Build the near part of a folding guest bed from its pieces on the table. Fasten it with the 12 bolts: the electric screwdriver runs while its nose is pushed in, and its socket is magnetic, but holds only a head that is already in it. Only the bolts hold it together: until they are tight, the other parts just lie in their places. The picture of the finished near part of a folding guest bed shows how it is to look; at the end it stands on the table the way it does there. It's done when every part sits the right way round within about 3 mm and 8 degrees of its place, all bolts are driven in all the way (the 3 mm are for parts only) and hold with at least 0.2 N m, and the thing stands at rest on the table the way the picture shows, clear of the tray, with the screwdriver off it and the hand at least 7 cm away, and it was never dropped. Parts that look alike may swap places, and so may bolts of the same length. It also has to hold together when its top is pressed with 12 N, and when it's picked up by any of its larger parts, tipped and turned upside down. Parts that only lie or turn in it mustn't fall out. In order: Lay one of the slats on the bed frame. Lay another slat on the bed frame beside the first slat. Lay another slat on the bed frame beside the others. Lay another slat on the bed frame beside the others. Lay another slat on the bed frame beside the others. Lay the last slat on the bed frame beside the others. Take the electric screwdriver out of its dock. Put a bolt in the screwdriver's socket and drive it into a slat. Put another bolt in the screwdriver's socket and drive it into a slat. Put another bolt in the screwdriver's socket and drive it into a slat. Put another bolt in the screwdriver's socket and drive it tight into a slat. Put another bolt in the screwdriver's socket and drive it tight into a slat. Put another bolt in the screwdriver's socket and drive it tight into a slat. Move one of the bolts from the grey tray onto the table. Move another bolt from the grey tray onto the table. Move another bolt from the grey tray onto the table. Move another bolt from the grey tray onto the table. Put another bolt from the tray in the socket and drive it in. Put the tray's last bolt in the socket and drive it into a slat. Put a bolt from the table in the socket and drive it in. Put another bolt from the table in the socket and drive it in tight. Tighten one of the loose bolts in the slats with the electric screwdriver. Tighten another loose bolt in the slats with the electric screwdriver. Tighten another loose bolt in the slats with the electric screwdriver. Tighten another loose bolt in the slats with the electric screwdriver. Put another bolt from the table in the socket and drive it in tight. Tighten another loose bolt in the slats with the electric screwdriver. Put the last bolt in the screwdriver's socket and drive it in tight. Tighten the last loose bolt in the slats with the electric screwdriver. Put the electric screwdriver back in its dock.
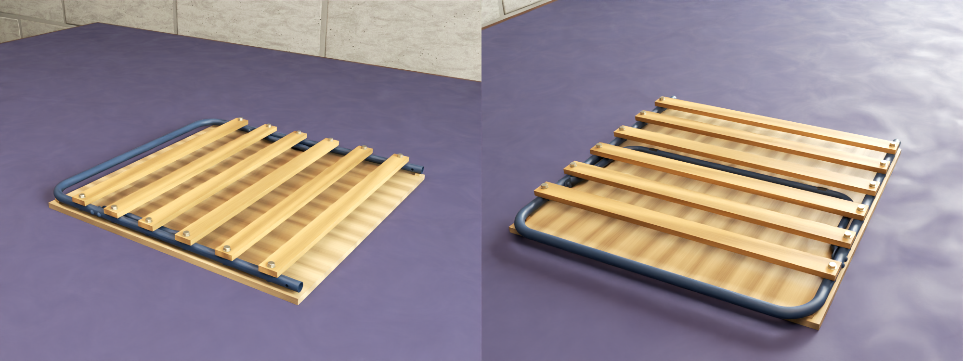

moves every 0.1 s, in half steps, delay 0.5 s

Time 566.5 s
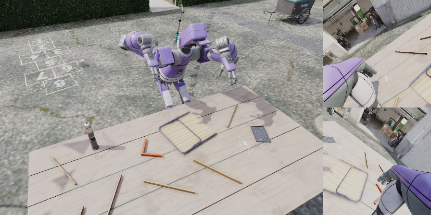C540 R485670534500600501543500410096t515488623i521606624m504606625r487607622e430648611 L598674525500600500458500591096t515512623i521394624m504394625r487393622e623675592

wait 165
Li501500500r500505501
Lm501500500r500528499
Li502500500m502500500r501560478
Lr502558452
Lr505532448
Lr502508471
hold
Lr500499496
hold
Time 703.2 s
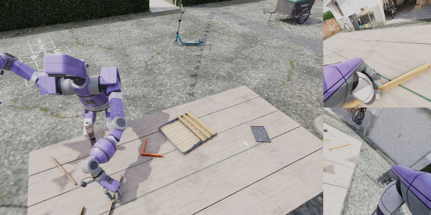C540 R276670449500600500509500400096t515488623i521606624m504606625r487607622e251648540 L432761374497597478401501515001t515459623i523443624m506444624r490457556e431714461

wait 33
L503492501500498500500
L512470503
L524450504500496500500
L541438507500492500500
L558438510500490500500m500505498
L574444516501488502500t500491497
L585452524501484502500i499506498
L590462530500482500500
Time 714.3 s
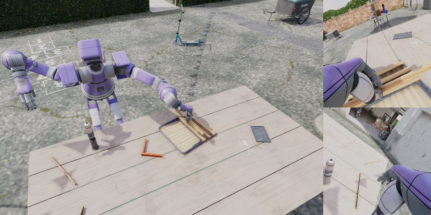C540 R321670466500600501543500410096t515488623i521606624m504606625r487607622e267648543 L540737496513597482419500442001t515460623i523444625m506444624r490457556e491706561

L498534501505500496500
L498546501506498493500
L498554501506498493500
L496552502504500494500
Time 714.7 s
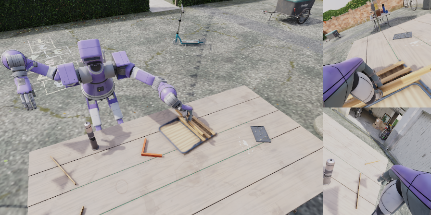C540 R321670466500600501543500410096t515488623i521606624m504606625r487607622e267648543 L540737496513597482419500442001t515460623i523444625m506444624r490457556e491706561

L496546502505500496500
L498538501503498496500
L500526500
hold
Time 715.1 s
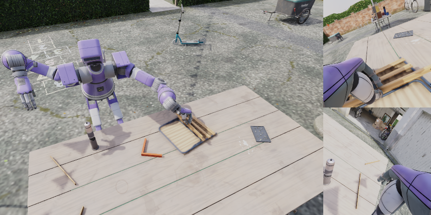C540 R321670466500600501543500410096t515488623i521606624m504606625r487607622e267648543 L540746497518597485419506441001t515460623i523444625m506444624r490457556e490711561

hold
hold
hold
L500500500
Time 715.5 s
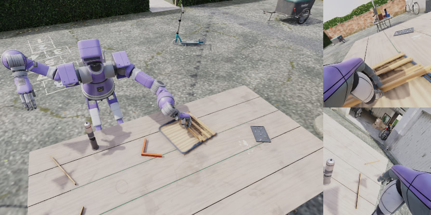C540 R321670466500600501543500410096t515488623i521606624m504606625r487607622e267648543 L540754497520597488420509441001t515460623i523444625m506444624r490457556e488714560

L500502500
L500504500
L499506498500502500500
L499508498
L500508500
L498506501
L498506501
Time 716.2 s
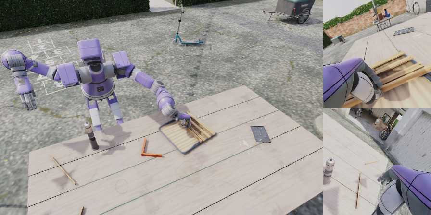C540 R321670466500600501543500410096t515488623i521606624m504606625r487607622e267648543 L540755497520597487420509441001t515460623i523444625m506444624r490457556e488715561

L500506500t502488496
L500506500
L500506500
L500500500
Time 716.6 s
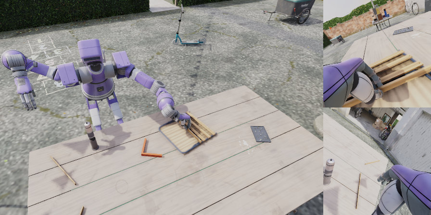C540 R321670466500600501543500410096t515488623i521606624m504606625r487607622e267648543 L540756497520597487419509441001t515460623i523444625m506444624r490457556e488715561

hold
hold
hold
hold
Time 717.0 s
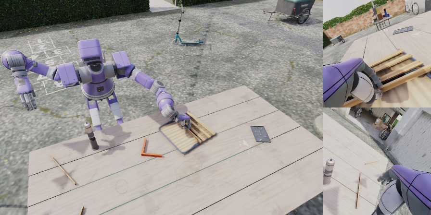C540 R321670466500600500543500410096t515488623i521606624m504606625r487607622e267648543 L539757497520597487420509441001t515460623i523444625m506444624r490457556e488716561

hold
hold
hold
hold
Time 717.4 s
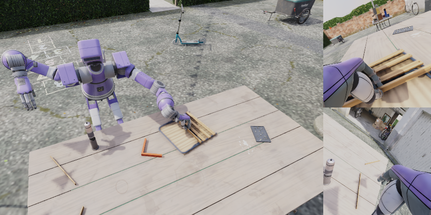C540 R321670466500600501543500410096t515488623i521606624m504606625r487607622e267648543 L539757497520597487420509441001t515460623i523444625m506444625r490457556e488716561

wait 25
Lm499505498
hold
hold
hold
L500500500
L500496500i499507497
L500496500500498500500
L501496502500494500500
L501498502500494500500
L502500499
L502502499
L500504500
Lt501493498i499504499m500503499
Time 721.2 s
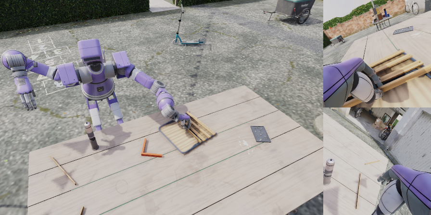C540 R321670466500600500543500410096t515488623i521606624m504606625r487607622e267648543 L539756497520597488420509441001t515460623i524445625m505444625r490457556e488715560

Lt500499500i500501500m500501500
Lt500501500i500499500m500499500
Lt500501500i500498500m500498500
Lt500502500i500498500m500498500
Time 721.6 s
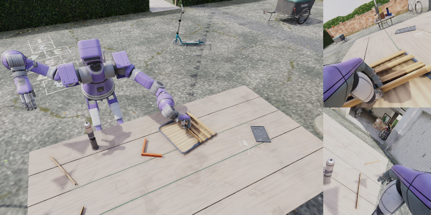C540 R321670466500600501543500410096t515488623i521606624m504606625r487607622e267648543 L540757497520597488421509439001t515460623i524445625m505444625r490457556e487715560

Lt500502500i500497500m500497500
Lt500506500i500496500m500496500r500501503
Lt500506500i500496500m500496500r500501505
Lr500501505
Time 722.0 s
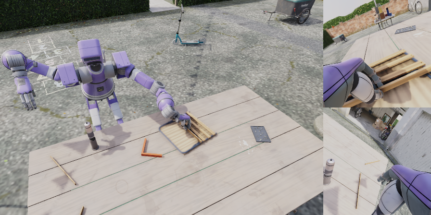C540 R321670466500600500543500410096t515488623i521606624m504606625r487607622e267648543 L540757497521597488421509439004t515462624i524443625m506443625r490457556e487715560

Li500498500m501499500r500501506
L500498500t500501500r500501505
L503492501r500501504
L502490499
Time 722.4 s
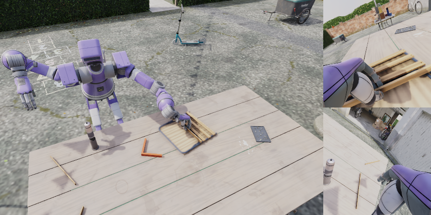C540 R321670466500600501543500410096t515488623i521606624m504606625r487607622e267648543 L540757497521597488421509439012t515466624i524439625m506439625r490458557e487715560

L496492497
L494494496
L494496496
L493500494
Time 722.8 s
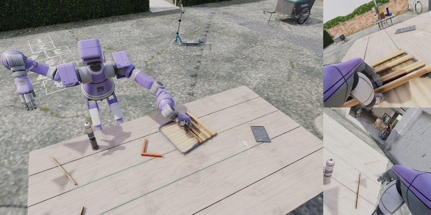C540 R321670466500600501543500410096t515488623i521606624m504606625r487607622e267648543 L540757497521597488421509439017t515469624i524437625m506437625r490459564e488715560

L493502494
L493500494
L493500494
L493500494
